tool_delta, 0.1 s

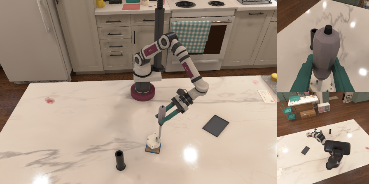R 89 745 687, -80 51 -32, -37 -1 93, 32. Camera 964, -1 64 77, 100 2 0

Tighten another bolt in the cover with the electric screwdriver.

R499500502500500500469
